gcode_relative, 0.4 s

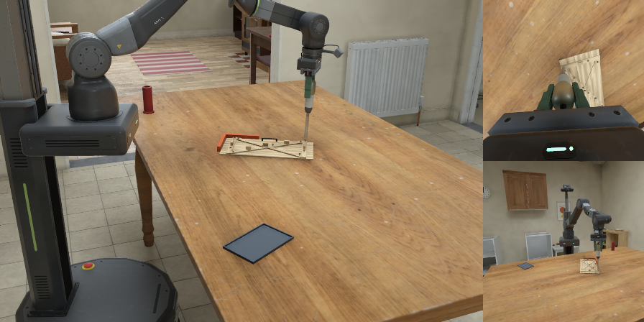R 739 179 950, -2 1 -100, -35 -94 0, 34. Base. Camera 452 -1508 1420, 3 92 -39, 100 -3 0

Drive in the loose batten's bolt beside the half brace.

G91 G1 X7.4 Y-2.1 Z-2.7 A0.8 B2.5 C0.5 S1.4
